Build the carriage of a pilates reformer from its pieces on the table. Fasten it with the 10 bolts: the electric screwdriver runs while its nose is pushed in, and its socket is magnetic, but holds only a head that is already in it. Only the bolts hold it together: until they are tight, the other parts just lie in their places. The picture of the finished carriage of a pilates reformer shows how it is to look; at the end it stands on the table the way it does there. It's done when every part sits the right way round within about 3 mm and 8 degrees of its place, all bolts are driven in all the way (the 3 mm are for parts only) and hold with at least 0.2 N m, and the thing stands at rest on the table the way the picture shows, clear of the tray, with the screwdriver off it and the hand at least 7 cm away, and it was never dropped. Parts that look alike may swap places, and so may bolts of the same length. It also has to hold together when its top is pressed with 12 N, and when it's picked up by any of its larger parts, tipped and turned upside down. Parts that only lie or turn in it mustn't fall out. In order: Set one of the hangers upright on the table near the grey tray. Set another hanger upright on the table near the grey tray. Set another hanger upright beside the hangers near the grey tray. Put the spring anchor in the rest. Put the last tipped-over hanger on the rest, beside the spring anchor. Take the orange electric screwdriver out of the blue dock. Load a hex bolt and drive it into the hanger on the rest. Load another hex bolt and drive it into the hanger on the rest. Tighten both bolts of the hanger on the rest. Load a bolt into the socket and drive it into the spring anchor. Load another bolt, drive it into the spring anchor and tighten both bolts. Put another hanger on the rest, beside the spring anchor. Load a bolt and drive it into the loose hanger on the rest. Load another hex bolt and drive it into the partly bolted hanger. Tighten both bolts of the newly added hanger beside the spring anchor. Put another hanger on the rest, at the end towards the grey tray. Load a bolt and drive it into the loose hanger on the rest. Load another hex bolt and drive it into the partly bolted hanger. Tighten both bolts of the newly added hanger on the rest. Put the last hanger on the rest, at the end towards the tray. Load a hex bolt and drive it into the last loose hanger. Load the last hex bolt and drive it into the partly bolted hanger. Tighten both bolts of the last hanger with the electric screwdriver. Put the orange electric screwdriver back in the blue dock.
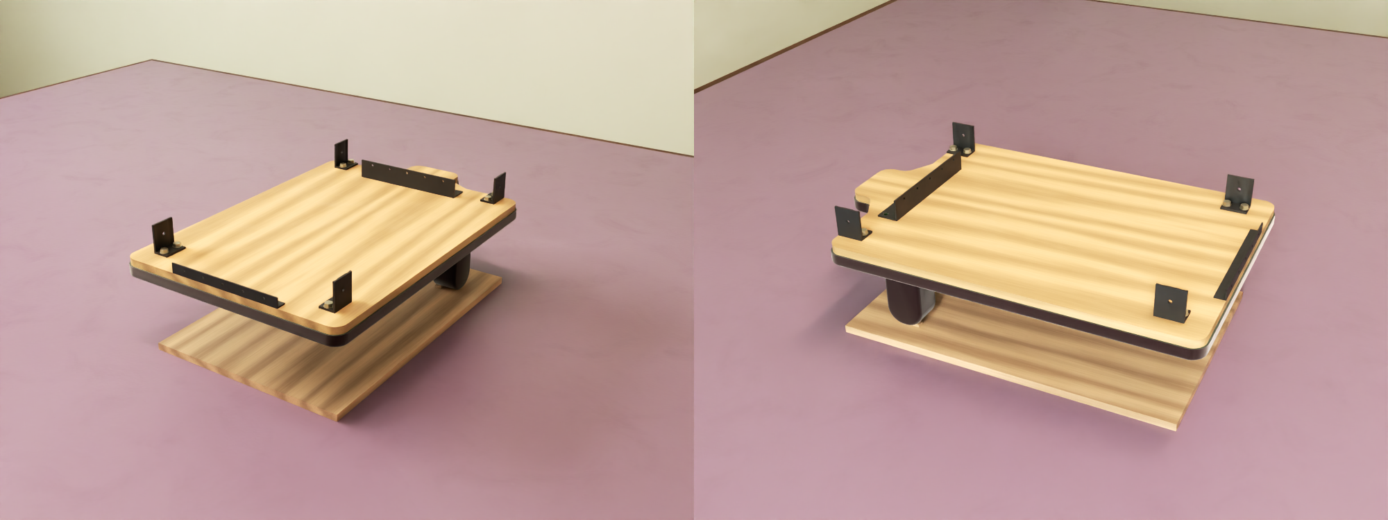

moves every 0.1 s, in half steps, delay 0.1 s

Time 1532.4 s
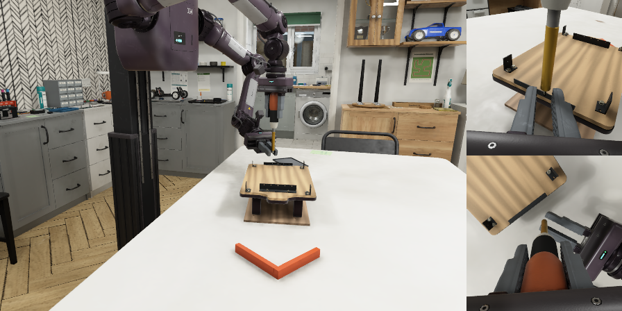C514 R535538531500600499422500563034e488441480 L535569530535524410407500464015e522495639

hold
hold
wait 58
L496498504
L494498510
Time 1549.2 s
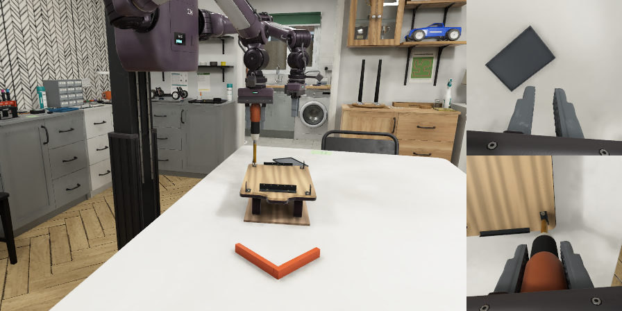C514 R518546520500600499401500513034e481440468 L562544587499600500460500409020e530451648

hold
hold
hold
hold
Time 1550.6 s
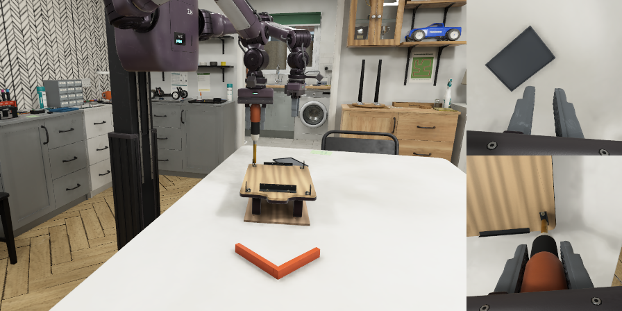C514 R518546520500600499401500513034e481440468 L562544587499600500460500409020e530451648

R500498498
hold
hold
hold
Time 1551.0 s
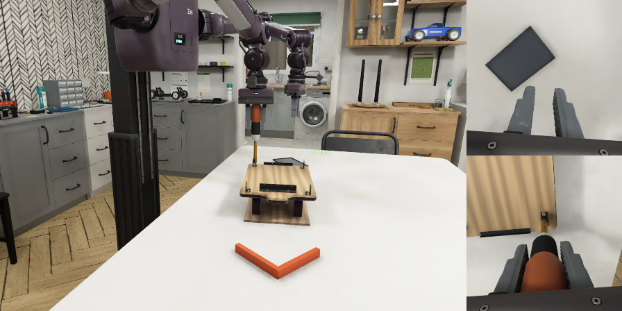C514 R519547520500600499401500513034e481440468 L562544587499600500460500409020e530451648

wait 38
R496500498
R496502500
R496502500
hold
R496500498
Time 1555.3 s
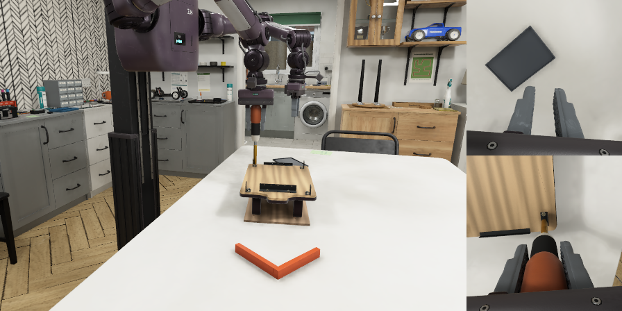C514 R519547520501600499401501513034e481440468 L562544587499600500460500409020e530451648

hold
hold
hold
hold
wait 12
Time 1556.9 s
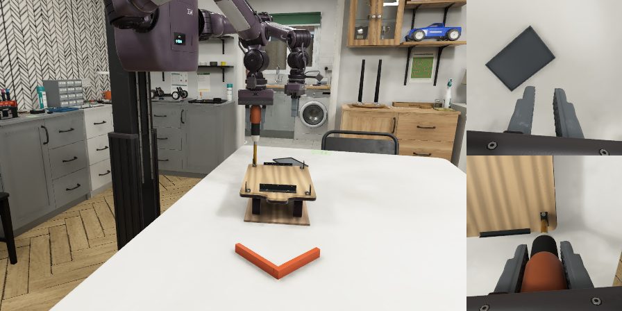C514 R518547520501600499401501513034e481441468 L562544587499600500460500409020e530451648

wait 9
R498502498
R498504498
R498508500e506500508
R498510500
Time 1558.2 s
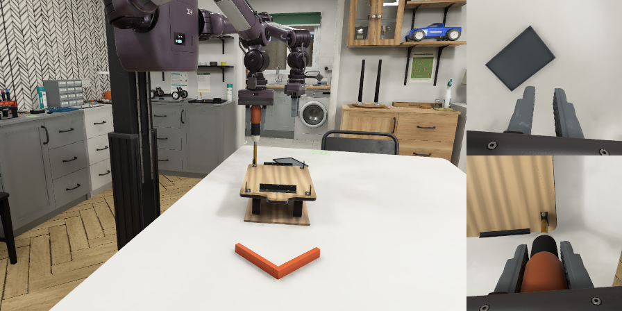C514 R519548520500600499401500513034e482440468 L562544587499600500460500409020e530450648

R498510500
R496510498
R496510498
R496510498500488500500
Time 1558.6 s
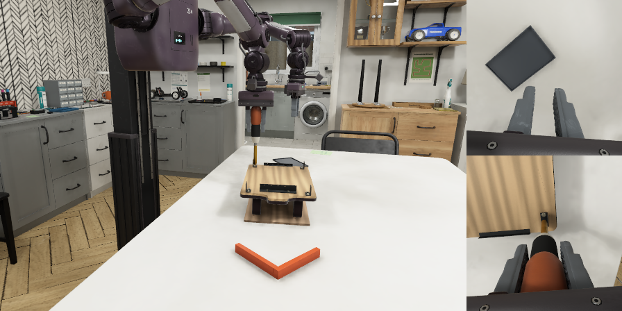C514 R519549520501600499401501513034e482441468 L562544587499600500460500409020e530450648

R498510500500454502500
R498510500500424502500
R498508500500410500500e506480520
R496508500500408500500
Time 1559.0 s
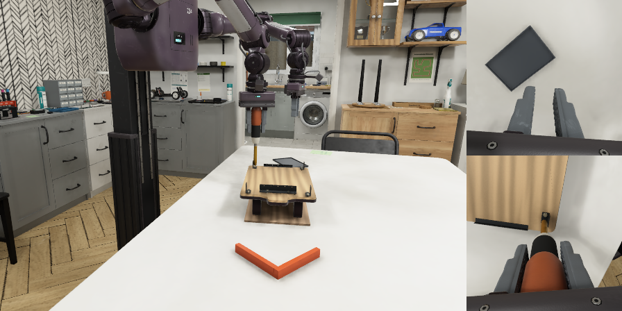C514 R519549520500600499402500482034e482439470 L562544587499600500460500409020e530450648

R496506500500408500500
R496506500500408500500e506478522
R496508500500408500500
R496508500500408500500
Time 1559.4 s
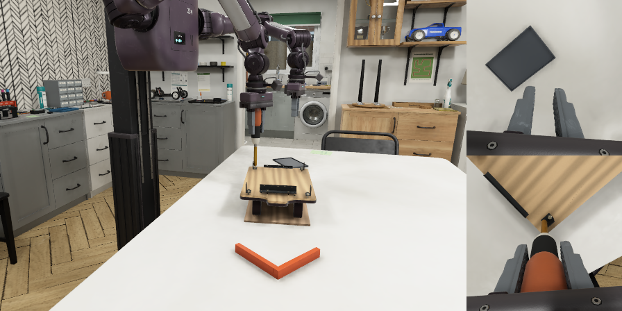C514 R519549520501600499443500418034e483432475 L562544587499600500460500409020e530450648

R494506500500408500500e504500510
R496506500500408500500e502512496
R496508500500408502500
R496506500502408502500e504508502
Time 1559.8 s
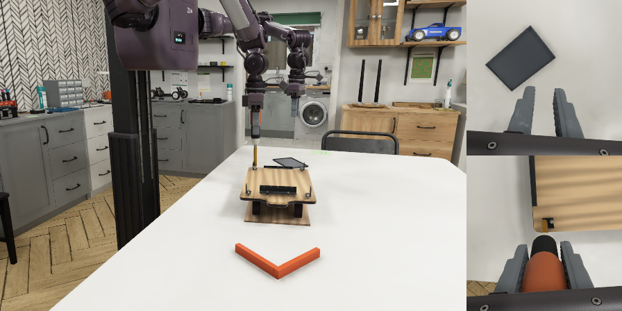C514 R519550520501600499509499400034e483430476 L562544587499600500460500409020e530450648

R496506500502408500500
R494508500500408500500e504512500
R494506500500408500500e502514498
R494506500500408502500e502514496
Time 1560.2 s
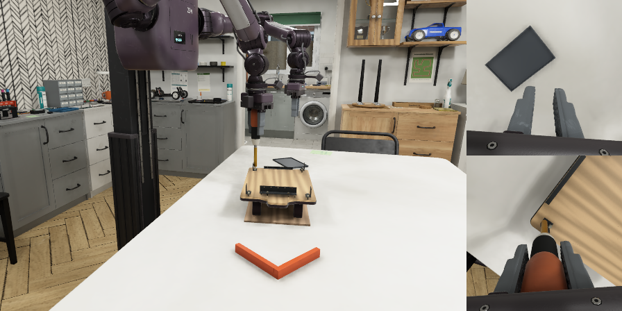C514 R519550520501600499571499429034e483431476 L562544587499600500460500409020e530450648

R496506500500408502500
R496508500502408502500e504508502
R496508500502408500500e504516494
R494508500500408500500e504512500
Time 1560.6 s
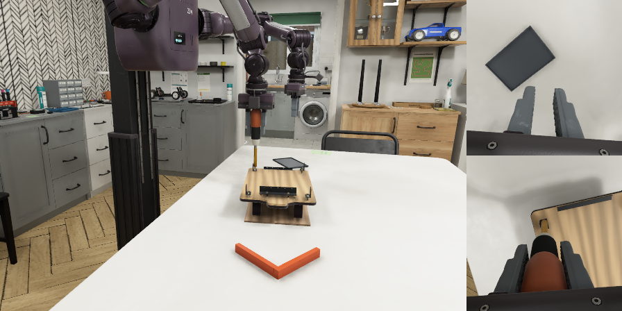C514 R519551520500600500600500491034e483432475 L562544587499600500460500409020e530450648

R494506500500408500500e504508502
R496506500500420500500e504510502
R496506500502454502500
R496506500502484502500
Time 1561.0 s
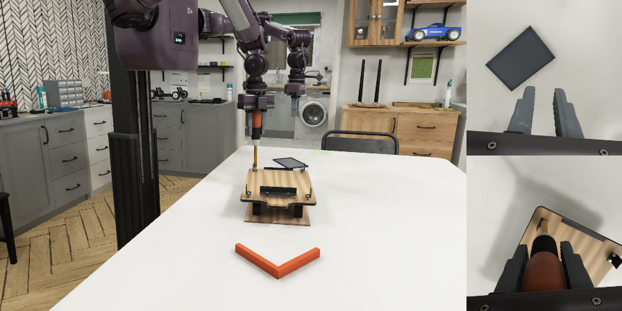C514 R519551520501600499589500546034e483432476 L562544587499600500460500409020e530450648

hold
R496506500
hold
hold
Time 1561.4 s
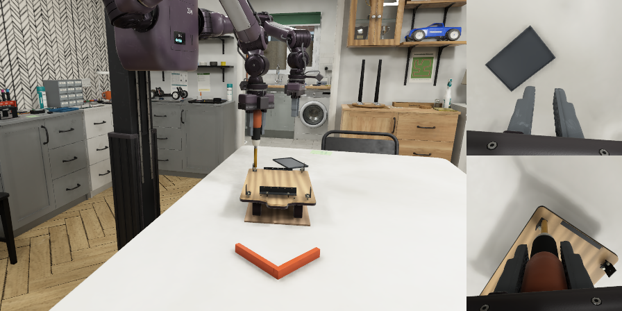C514 R519551520500600500585500552034e483432476 L562544587499600500460500409020e530450648

R496506500
R496504500
R496492500
R496484502
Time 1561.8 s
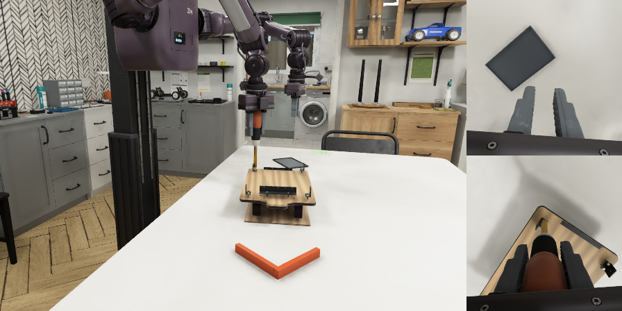C514 R519551520500600500585500552034e483431475 L562544587499600500460500409020e530450648

R498486502
R496488502
R496490502
R496492502
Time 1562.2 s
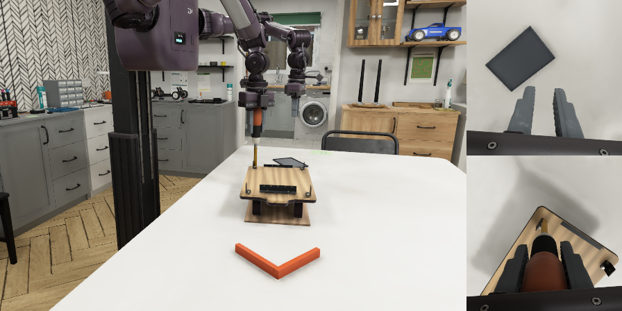C514 R519549520500600500585500552034e483430475 L562544587499600500460500409020e530450648

hold
R496494502
hold
hold
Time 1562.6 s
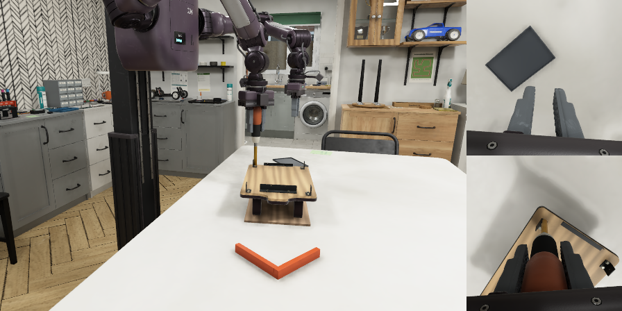C514 R519548520500600499585500552034e483430476 L562544587499600500460500409020e530450648

hold
hold
hold
hold
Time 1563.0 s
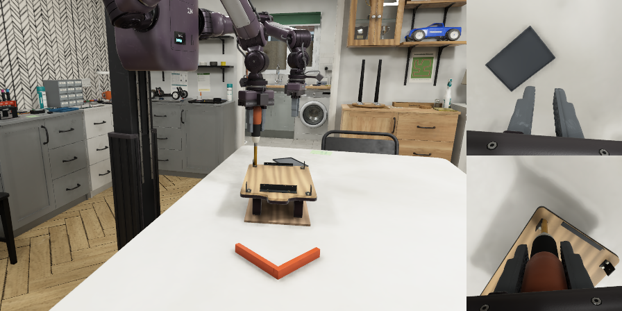C514 R519548520500600499585500552034e483430476 L562544587499600500460500409020e530450648

hold
hold
hold
hold
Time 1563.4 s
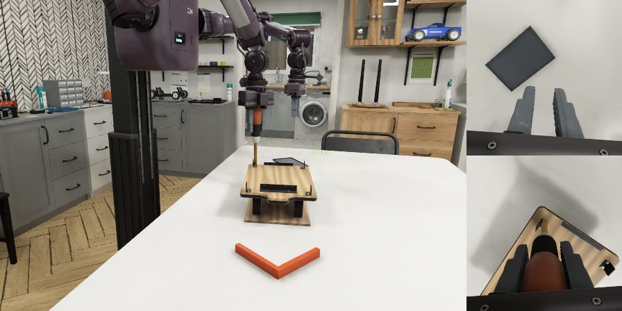C514 R519548520500600499585500552034e483430476 L562544587499600500460500409020e530450648

hold
hold
hold
R496496500502518500500
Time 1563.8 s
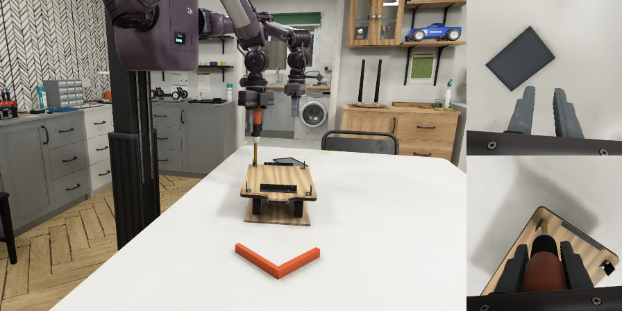C514 R519548520500600499585500552034e483430476 L562544587499600500460500409020e530450648

R498496500502558500500
R498496498504592500500
R498496498502606500500
R498496498502608500500
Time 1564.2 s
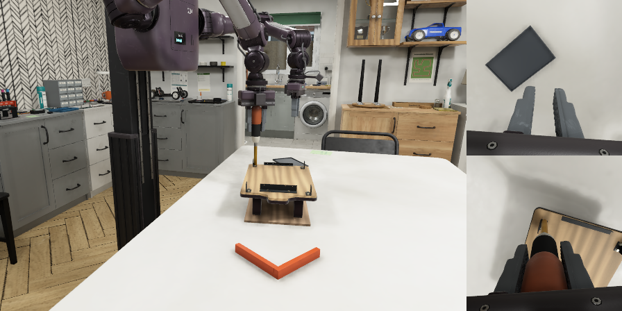C514 R519548520500600500600500505034e482435471 L562544587499600500460500409020e530450648

R498496498502606500500
R496496500500606500500
R496496500500608500500e500526490
R496496500500608500500
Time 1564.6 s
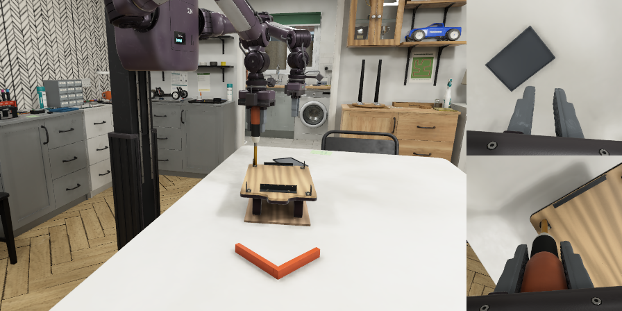C514 R519548520501600499572499430034e481442467 L562544587499600500460500409020e530450648

R498496498502606500500
R498496498502606500500
R496496498502608500500
R496496500500608500500e498524494
